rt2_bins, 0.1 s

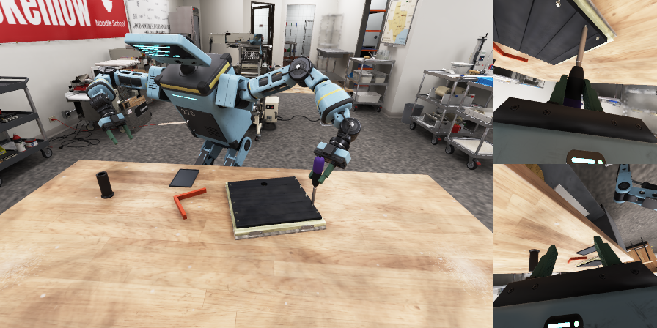R 438 -180 114, 0 62 -79, -100 0 0, 70. L 306 751 154, 75 -20 -64, 26 97 0, 29. Base. Camera 1051 961 594, -73 -49 -47, -56 83 1

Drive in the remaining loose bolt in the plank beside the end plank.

0 128 128 128 128 128 128 93 128 128 128 128 128 128 255 128 128 128
